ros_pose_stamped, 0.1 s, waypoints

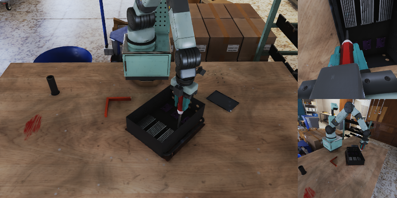R 469 140 216, 1 0 -100, -69 -73 0, 27. Camera 1176 1 897, -74 1 -67, 1 100 0
pose: {position: {x: 0.4687, y: 0.1401, z: 0.2160}, orientation: {x: 0.929, y: -0.369, z: 0.004, w: 0.000}}
gripper: {position: 0.0270}

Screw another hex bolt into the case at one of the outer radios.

pose: {position: {x: 0.4696, y: 0.1411, z: 0.1890}, orientation: {x: 0.931, y: -0.365, z: 0.004, w: 0.001}}
gripper: {position: 0.0001}
